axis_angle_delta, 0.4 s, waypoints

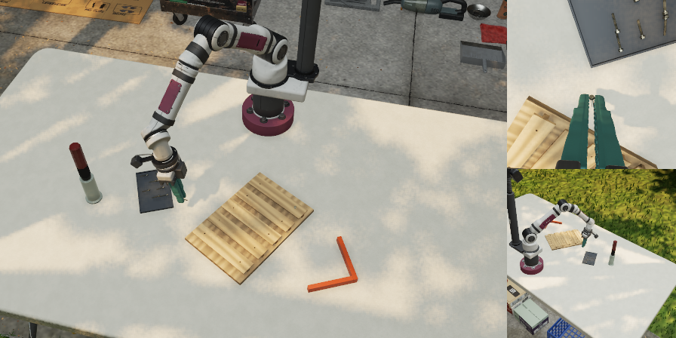R 413 -159 57, -1 16 -99, -100 -5 0, 6. Camera 1215 227 1241, -62 -14 -77, -23 97 1

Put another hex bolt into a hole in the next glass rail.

position: -0.3 10.7 1.8; rotation: -0.99 -0.05 -0.14 24.9; gripper: 0.0
